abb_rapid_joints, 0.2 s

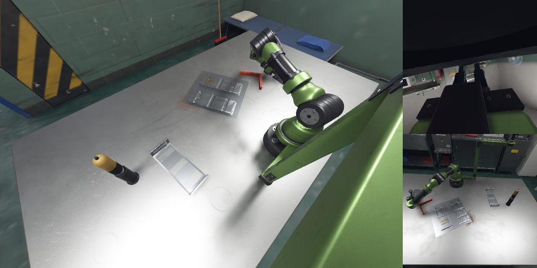R joints 13 74 -43 71 -44 91 -84, 244 -398 28, -83 -39 -40, 43 -90 1, 22. Camera 31 455 531, 39 -35 -85, -66 -75 0
MoveAbsJ [12.6,74.2,-42.9,71.1,-44.2,91.2,-83.7], vmax, fine, tool0;
g_MoveTo 21.9;

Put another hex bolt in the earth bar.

MoveAbsJ [12.6,74.6,-42.6,71.4,-44.2,90.6,-83.5], vmax, fine, tool0;
g_MoveTo 17.9;
